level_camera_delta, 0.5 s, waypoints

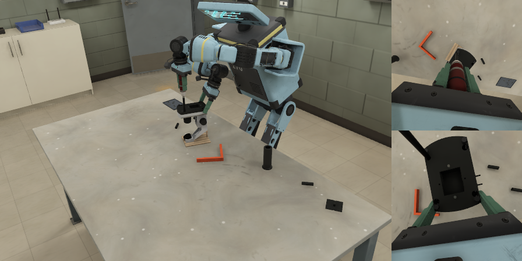R -12 794 1713, -46 88 -11, -24 -1 97, 96. L -105 650 1648, -1 100 0, -55 0 84, 31. Base. Camera 983, -3 48 88, 100 6 0

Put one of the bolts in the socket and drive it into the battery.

R500500500500500500493 L500507500500500500490 B500500500
